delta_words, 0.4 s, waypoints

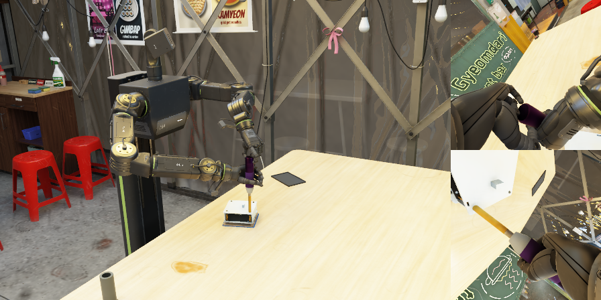R 96 659 1606, 84 23 -48, 47 10 88, 0, tips 14 41 101, 19 41 105, 5 37 102, -10 38 102, -22 42 91. L 63 581 1625, 0 100 0, -44 0 90, 31, tips 13 -9 91, 13 -69 92, 5 -36 60, -8 -33 53, -18 -33 47. Base. Camera 837, -1 31 95, 100 5 0

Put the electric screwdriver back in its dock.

R left 14 down 1 near 20 tipaway 9 tipright 6 open 1t496524485i496474483m499496497r500500500l500500500 L up 12 tipaway 0 open 1t500500500i500500500m500499507r500500502l501500501
